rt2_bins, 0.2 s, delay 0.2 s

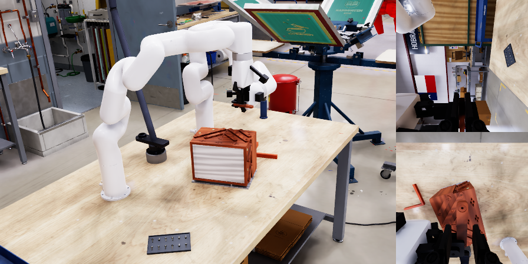R 489 20 389, -1 0 -100, 0 -100 0, 30. L 451 41 351, -1 -100 0, 0 0 -100, 8. Camera 1299 -1315 907, -57 73 -39, 80 59 -7

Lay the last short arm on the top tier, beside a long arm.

0 128 128 124 128 128 128 254 128 128 128 128 128 128 255
